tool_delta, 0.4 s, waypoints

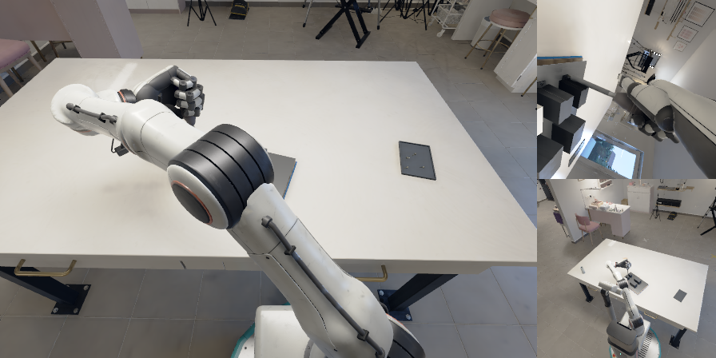R -139 417 584, 96 28 1, -2 2 100, 0, tips 93 135 113, 30 46 98, 8 45 82, -17 46 77, -41 59 63. Base. Head 0 50. Camera 592, 0 77 64, 100 0 0

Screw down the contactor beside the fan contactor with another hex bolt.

R501500505500501500500t498500501i500500495m500503500r500502497l500500500
